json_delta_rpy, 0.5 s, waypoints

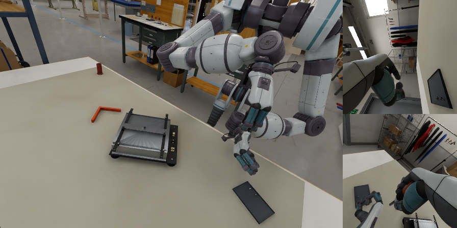R 545 154 327, -1 1 -100, 95 30 0, 22, tips 21 35 153, 34 77 154, 8 78 154. L 528 272 131, 29 89 -37, -91 13 -40, 1, tips 24 -42 133, 27 -74 135, 9 -54 92. Base. Camera 1074 167 652, -68 -42 -60, -61 78 15

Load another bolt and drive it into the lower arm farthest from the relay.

{"right": {"position": {"x": 22.7, "y": -185.6, "z": -29.9}, "rotation": {"roll": -0.2, "pitch": 0.3, "yaw": 9.7}, "grip": 0.06, "thumb": {"thumb_x": 0.7, "thumb_y": 25.0, "thumb_z": -8.0}, "index": {"index_x": -2.0, "index_y": -10.1, "index_z": -2.9}, "middle": {"middle_x": -0.1, "middle_y": -12.0, "middle_z": -4.9}}, "left": {"position": {"x": -11.3, "y": 17.2, "z": -26.0}, "rotation": {"roll": -25.3, "pitch": -3.3, "yaw": 22.7}, "thumb": {"thumb_x": 0.1, "thumb_y": -0.1, "thumb_z": 0.0}, "index": {"index_x": 0.0, "index_y": 0.0, "index_z": -0.1}, "middle": {"middle_x": 0.0, "middle_y": -0.3, "middle_z": -0.3}}, "base": {"forward": 0.1, "left": 0.0, "turn_left": 0.0}}
